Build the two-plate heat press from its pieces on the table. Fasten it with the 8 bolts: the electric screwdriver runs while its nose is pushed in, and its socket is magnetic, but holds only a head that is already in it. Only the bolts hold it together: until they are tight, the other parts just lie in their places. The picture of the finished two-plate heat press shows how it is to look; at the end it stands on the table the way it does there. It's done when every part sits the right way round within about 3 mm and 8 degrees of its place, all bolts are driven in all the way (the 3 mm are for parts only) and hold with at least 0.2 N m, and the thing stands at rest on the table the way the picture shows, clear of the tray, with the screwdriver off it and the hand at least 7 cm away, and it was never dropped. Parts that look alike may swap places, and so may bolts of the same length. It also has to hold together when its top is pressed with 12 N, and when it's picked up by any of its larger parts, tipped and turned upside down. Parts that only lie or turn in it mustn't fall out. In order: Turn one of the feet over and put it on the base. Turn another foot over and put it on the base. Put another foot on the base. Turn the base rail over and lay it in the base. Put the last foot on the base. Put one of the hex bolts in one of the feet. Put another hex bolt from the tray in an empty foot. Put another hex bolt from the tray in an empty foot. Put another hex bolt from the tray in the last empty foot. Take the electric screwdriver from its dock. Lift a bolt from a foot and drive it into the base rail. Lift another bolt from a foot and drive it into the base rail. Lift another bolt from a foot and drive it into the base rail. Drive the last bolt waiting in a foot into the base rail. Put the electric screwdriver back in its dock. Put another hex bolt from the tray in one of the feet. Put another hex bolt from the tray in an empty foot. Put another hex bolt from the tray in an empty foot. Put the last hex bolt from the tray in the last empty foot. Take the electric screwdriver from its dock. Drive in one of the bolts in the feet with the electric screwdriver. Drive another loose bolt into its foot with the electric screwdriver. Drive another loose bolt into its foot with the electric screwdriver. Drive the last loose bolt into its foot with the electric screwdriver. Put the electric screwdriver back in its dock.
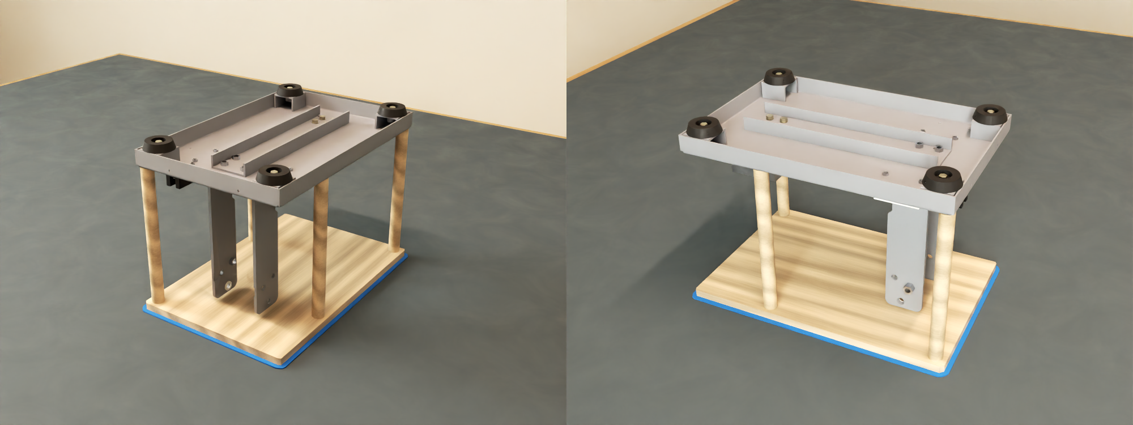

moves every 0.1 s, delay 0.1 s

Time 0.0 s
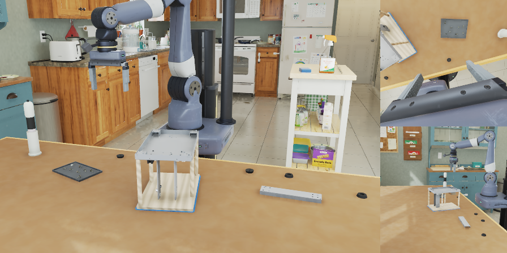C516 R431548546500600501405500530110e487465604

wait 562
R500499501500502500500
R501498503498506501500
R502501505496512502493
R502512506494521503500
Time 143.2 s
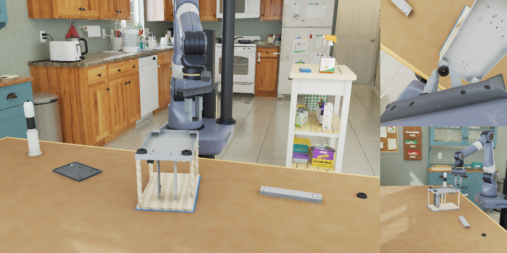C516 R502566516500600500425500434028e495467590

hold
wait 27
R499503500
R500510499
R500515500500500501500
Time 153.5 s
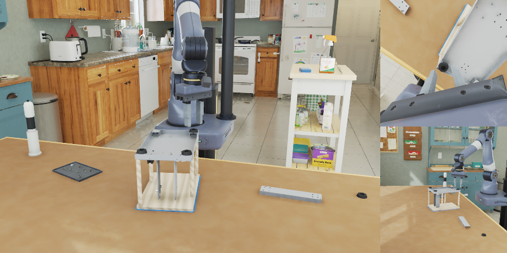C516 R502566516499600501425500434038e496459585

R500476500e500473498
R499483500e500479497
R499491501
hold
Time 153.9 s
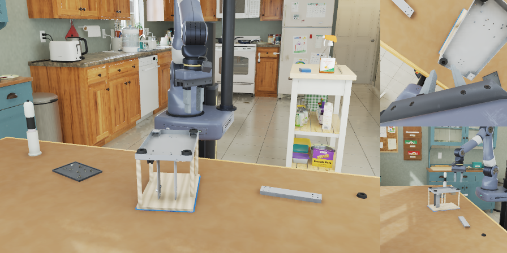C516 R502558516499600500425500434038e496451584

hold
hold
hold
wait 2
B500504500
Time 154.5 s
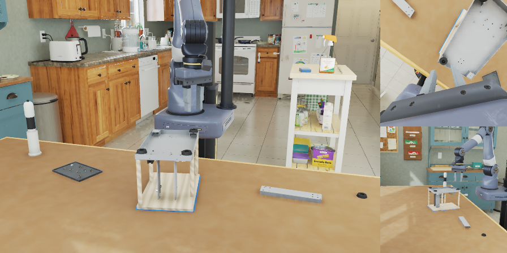C516 R502558516499600501425500434038e496451585

B500515500
B500529500
B500536500
B500531500
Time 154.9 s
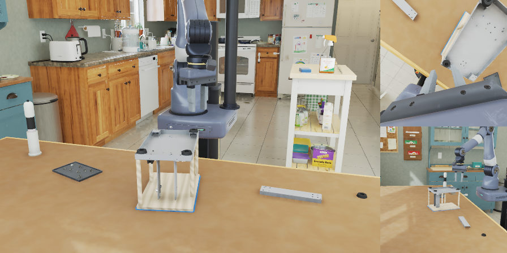C516 R510558513499600500425500434038e505451582

B500517500
hold
hold
hold
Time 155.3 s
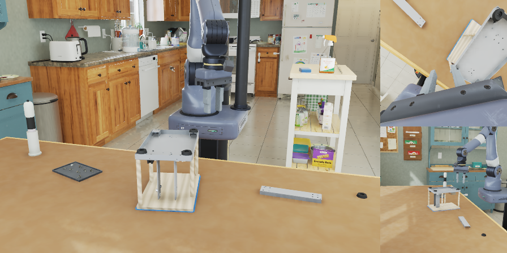C516 R516558511499600501425500434038e509451580

hold
hold
hold
hold
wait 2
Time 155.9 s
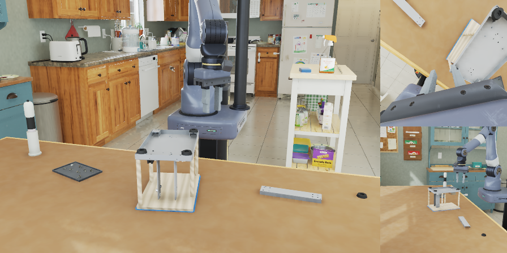C516 R516558511499600501425500434038e510451580

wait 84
R500499500
R504497498499499499500
R511495495499498499505
R520506489497495497500
R527521484494492494511
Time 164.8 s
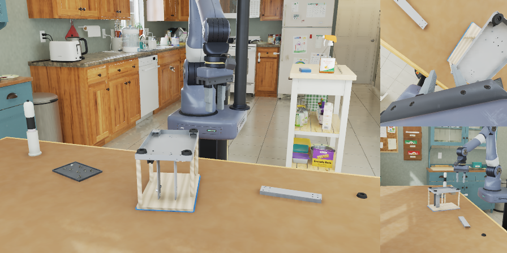C516 R521558509501600498427500431043e511452579

R530531482492490492500
R531534481492489491507
R532536482492488489500
R532537483491487488508
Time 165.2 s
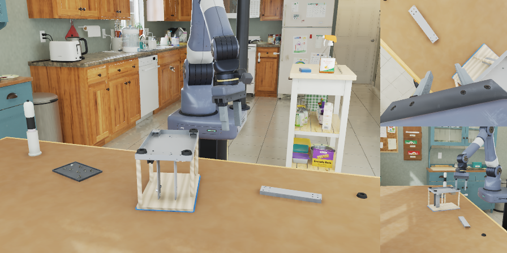C516 R535573500516598489440501420058e514456567

R530537484492487488500
R530536485493488489500
R529535485493488489500
R528535487494489489500
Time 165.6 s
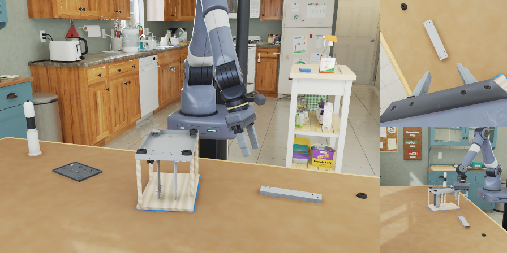C516 R548589494534592484456501410066e518466551

R523532488495491490500
R519529490496493492500
R511523494498496495500
R506518497499498497500
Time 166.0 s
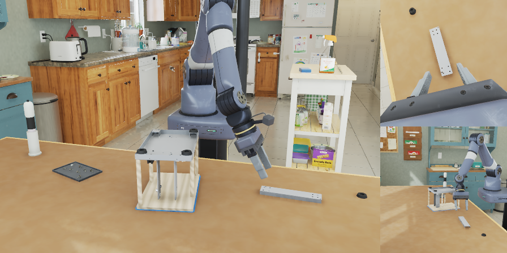C516 R557603489547587484466501406066e521477539

R502510500
R500505501
hold
hold
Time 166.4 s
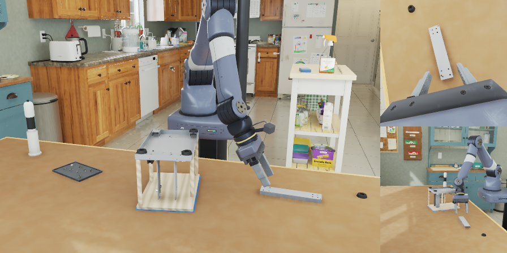C516 R557606489547586484466501406066e521480537

R500499500
hold
hold
R499499501
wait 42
R499500501500500500482
R499508501
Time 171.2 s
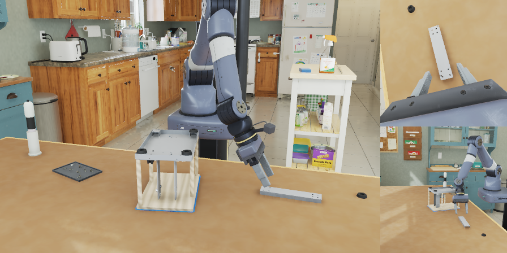C516 R557606489547587484466501406065e521480537

R500517501
R500518501
R500514501
R499508501
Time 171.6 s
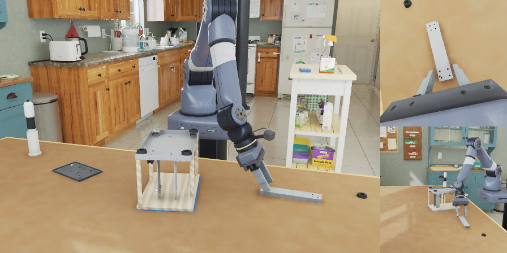C516 R558612489547587484467501406048e522485533

R499504501
R499502501
hold
R500500501
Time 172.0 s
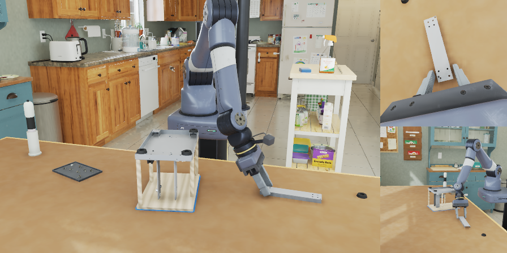C516 R558614489547586484466501406048e522486532

R500499501499500500460
R499499501499500500460
R499499501500500500460
R499499501500500500462
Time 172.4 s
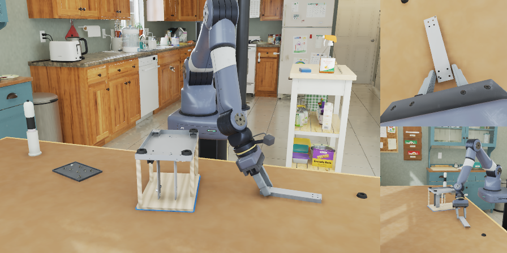C516 R558614489547586483466500406036e522486532

hold
hold
hold
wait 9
R500496500501499502500
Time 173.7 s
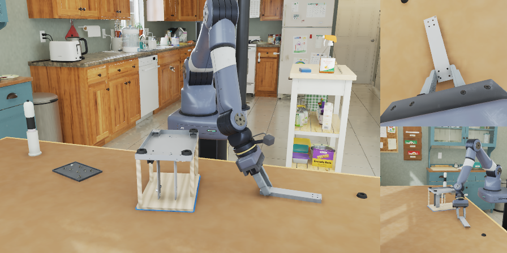C516 R558614489547586483466500406036e522486532

R501488499503499506500
R502480498504499511500
R502473497505497515500
R502470497506495517500
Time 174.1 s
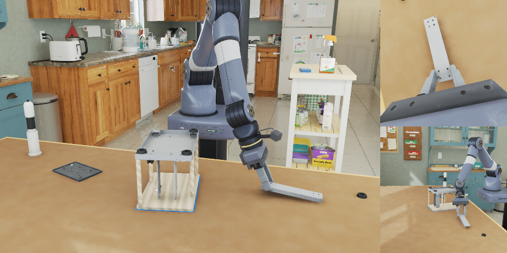C516 R558607488533594490469501405036e526480538

R501468497506493520500
R501464496506490524500
R501464495505487527500
R501466495503485527500
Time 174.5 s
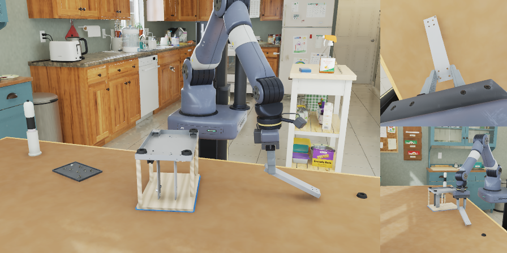C516 R559593486500600501483500401036e534477543

R501471496502484526500
R501474496501483525500
R501477496500482526500
R501480496498482526500
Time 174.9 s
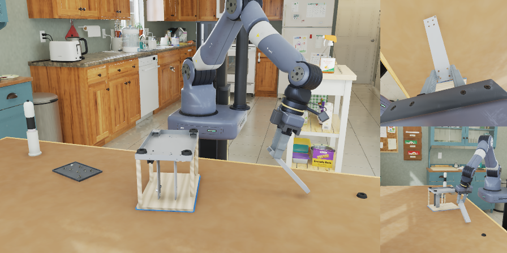C516 R559581483462592497508500400036e544480546

R501485496496483525500
R501487496495483525500
R501491495493483525500
R502495495491485524500
